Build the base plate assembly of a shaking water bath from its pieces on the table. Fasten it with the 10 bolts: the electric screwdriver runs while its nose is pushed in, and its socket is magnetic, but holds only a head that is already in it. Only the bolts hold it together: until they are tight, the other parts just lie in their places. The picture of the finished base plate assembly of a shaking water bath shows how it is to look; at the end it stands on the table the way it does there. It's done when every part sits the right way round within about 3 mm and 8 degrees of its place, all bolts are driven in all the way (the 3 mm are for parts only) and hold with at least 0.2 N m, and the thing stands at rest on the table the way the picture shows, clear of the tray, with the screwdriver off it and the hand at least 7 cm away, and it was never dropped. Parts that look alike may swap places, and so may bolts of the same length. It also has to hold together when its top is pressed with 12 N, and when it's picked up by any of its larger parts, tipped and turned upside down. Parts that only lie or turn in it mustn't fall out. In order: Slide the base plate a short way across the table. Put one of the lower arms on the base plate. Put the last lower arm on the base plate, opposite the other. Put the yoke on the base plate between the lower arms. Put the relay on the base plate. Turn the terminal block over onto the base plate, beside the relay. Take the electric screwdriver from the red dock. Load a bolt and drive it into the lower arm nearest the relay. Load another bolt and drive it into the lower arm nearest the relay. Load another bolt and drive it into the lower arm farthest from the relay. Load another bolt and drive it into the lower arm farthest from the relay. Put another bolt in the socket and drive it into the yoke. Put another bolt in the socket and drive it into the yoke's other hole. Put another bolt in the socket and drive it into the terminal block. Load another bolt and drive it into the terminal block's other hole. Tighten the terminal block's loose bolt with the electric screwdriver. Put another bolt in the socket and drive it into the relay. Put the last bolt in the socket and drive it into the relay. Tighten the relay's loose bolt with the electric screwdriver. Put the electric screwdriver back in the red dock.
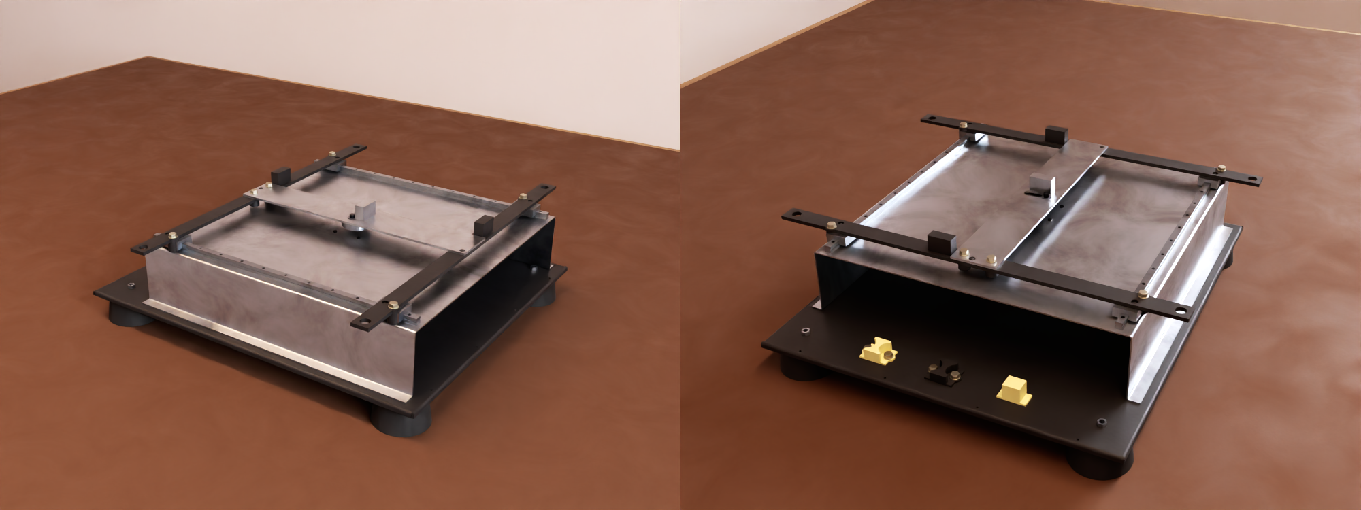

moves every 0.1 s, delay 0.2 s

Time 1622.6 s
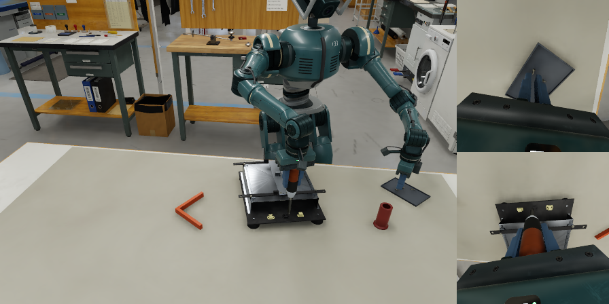C532 R549666460498600506403499476034e513602521 L662702499499600499558501581009e683645571

hold
hold
hold
hold
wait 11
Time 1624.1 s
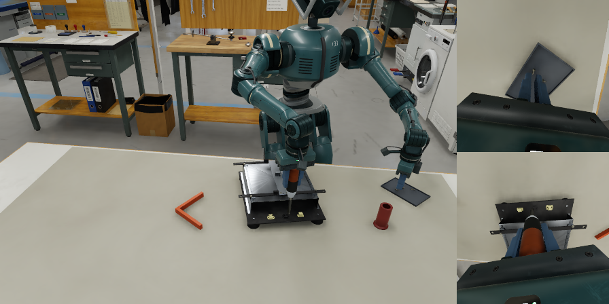C532 R549666460498600506403499476034e513602521 L662702499499600499558501581009e683645571

hold
hold
hold
hold
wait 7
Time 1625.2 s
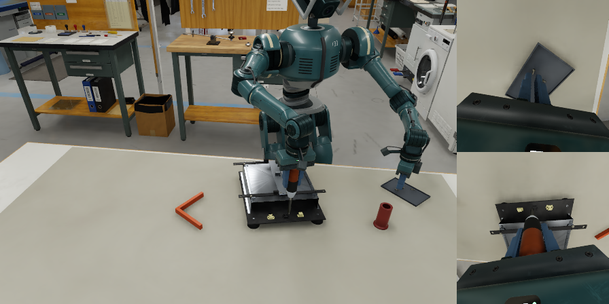C532 R549666460498600506403499476034e513602521 L662702499499600499558501581009e683645571

hold
hold
hold
hold
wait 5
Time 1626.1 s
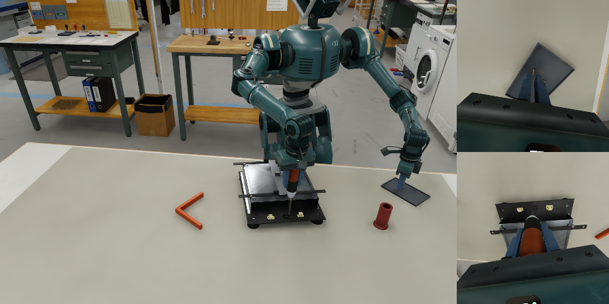C532 R549666460498600506403499476034e513602521 L662702499499600499558501581009e683645571

hold
hold
hold
hold
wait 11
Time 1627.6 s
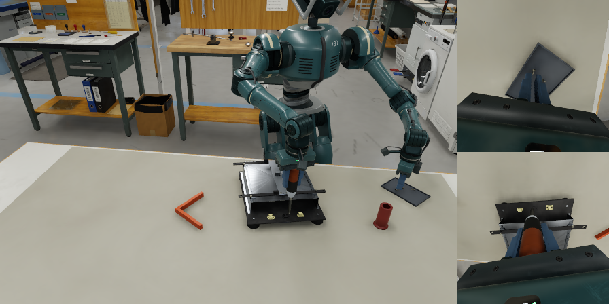C532 R549666460498600506403499476034e513602521 L662702499499600499558501581009e683645571

hold
hold
hold
hold
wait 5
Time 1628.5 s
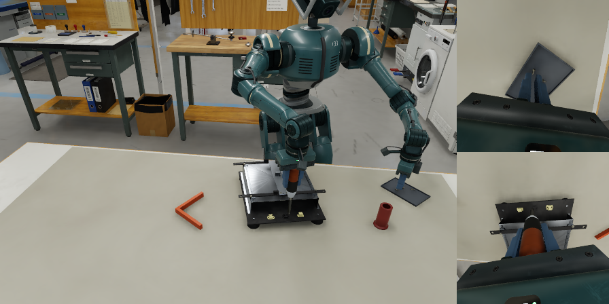C532 R549666460498600506403499476034e513602521 L662702499499600499558501581009e683645571

hold
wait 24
R500500501 L500501500500501500500
R500501501 L501503500
R500503502 L501506500500502500500
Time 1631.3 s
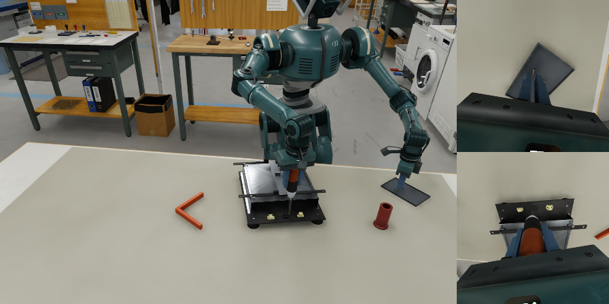C532 R549666460498600506403499476034e512602521 L662702499499600499559501581009e683645571

R500504502 L501508499500502500500
R499504501 L500508499
R499503500 L500507500500501500500
R500502500 L500505500
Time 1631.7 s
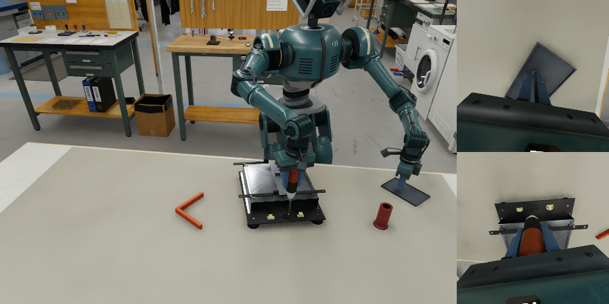C532 R549668460498600506403499476034e512603521 L663704499499600499561501580009e682645571

R501502500 L500503500
hold
R500500500 L500501500
L500500500500500500491
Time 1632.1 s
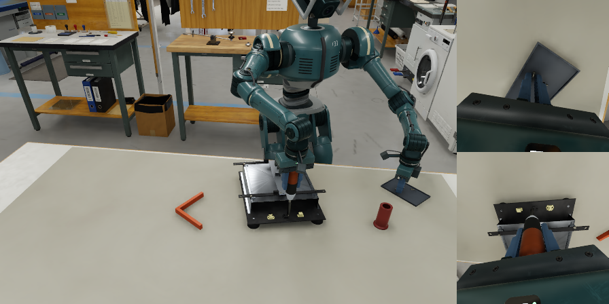C532 R549669460498600506403499476034e512603521 L663706499499600499561501579009e682646571

hold
hold
hold
hold
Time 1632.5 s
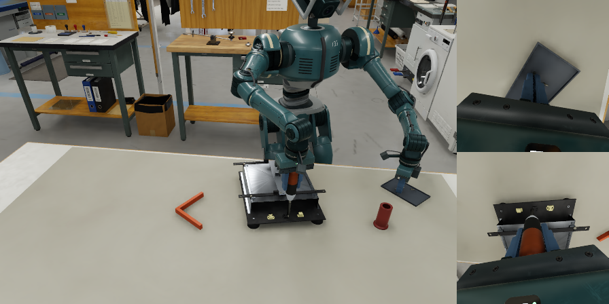C532 R549670460498600506403499476034e512604521 L663706499499600500561501579002e682646571

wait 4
R500499501
R499500501
hold
R500500500
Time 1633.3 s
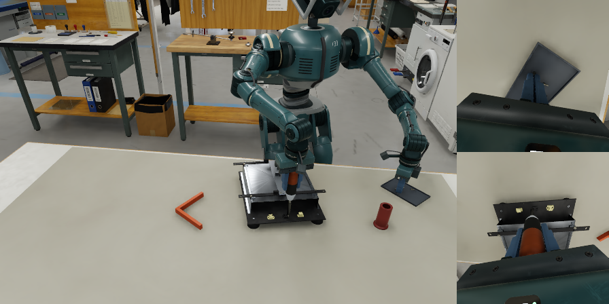C532 R549670460498600506403499476034e512604521 L663706499499600499561501579002e682646571

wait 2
R500499500
R500500500
hold
R500500500
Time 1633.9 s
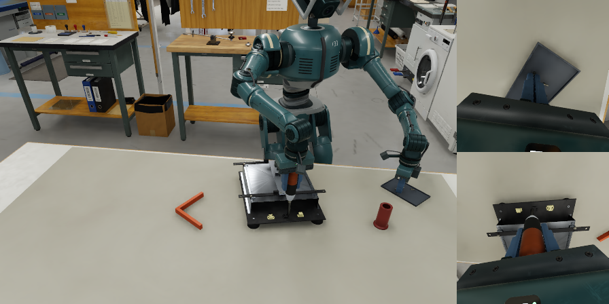C532 R549670460498600506403499476034e512604521 L663706499499600499561501579002e682646571

R500500500
R500501500
hold
hold
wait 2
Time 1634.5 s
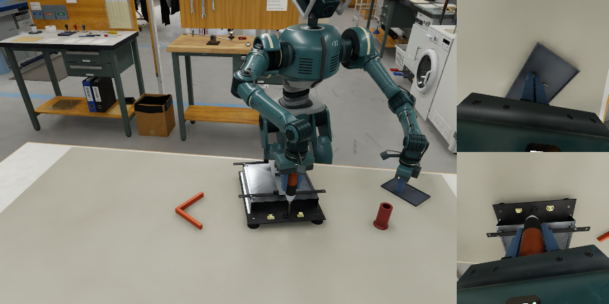C532 R549670460497600506403499476034e512604521 L663706499499600499561501579002e682646571

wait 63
R500500500
R500499499
R500498499
R501497500
R501497500499500500500
R500498500
hold
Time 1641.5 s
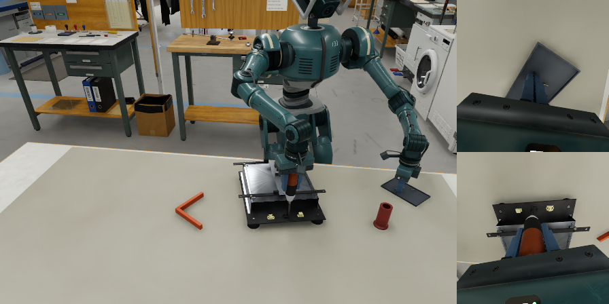C532 R549670460497600506403499476034e512604521 L663706499499600500561501579002e682646571

hold
R501500500
hold
hold
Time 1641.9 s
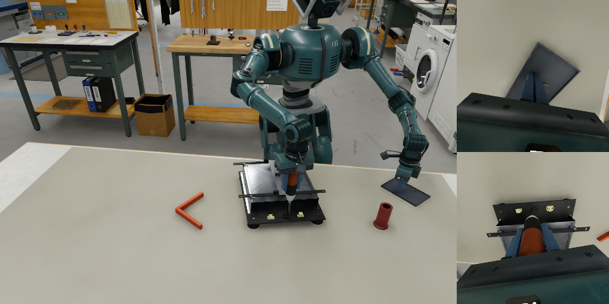C532 R549670460497600506403499476034e512604521 L663706499499600499561501579002e682646571

hold
R500499500
hold
hold
R500500500
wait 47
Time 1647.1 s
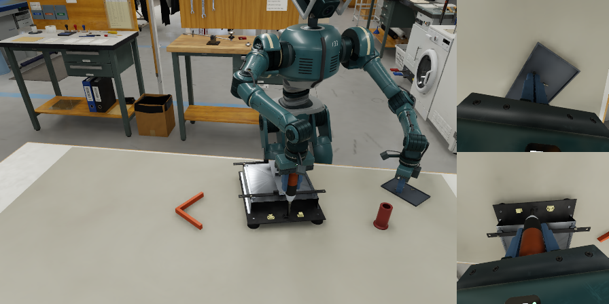C532 R549671460497600506403499476034e512604521 L663706499499600499561501579002e682646571

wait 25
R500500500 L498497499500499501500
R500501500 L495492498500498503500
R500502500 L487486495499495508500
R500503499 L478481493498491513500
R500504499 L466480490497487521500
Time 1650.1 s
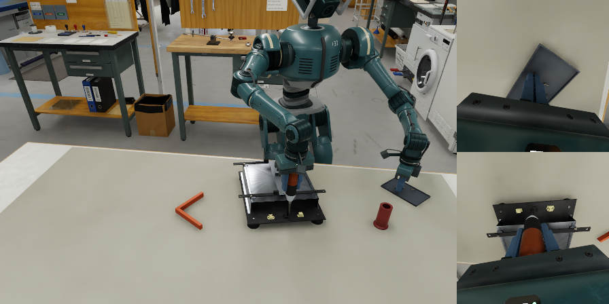C532 R549671460497600506403499476034e512604521 L660703498494600499558504581002e682646571

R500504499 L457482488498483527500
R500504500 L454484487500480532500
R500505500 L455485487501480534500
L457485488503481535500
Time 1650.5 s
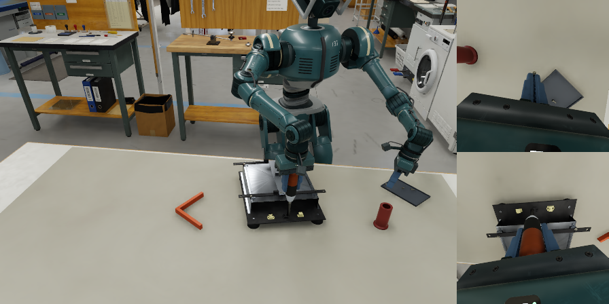C532 R549671460497600506403499476034e513604521 L644695493460591491533523592002e678649571

R500505500 L456485489505483535500
L455486489507485536500
L456486489508486536500
L457486489509489534500
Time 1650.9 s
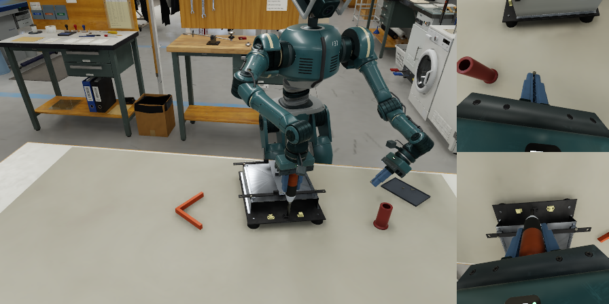C532 R549671460497600506403499476034e512604521 L626689489424563482496523597002e670655573

R500505500 L459486488509491530500
L463488489508494523500
L470491491506496516500
R501503500 L480494494503498509500
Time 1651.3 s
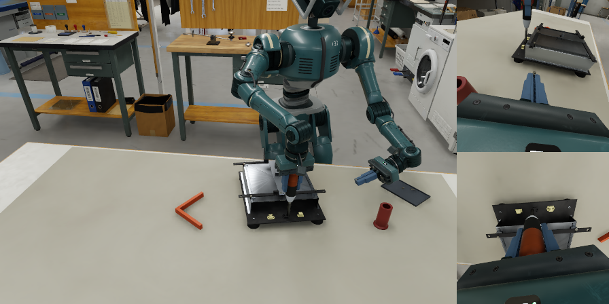C532 R549672460497600506403499476034e512605521 L609683484407528477477504597002e658657571

R501500500 L488497497501499504500
R501499500 L494498499500500501500
R500500500
R500500500
